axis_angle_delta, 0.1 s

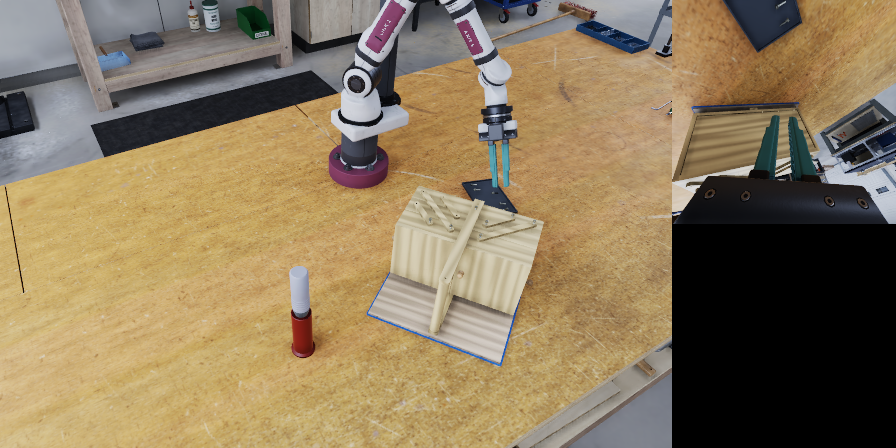R 375 151 152, 51 -16 -85, 71 63 31, 13. Camera 1007 -669 880, -64 38 -67, 50 86 1

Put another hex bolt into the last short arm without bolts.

position: -1.5 2.0 -1.6; rotation: -0.26 0.08 0.96 20.7
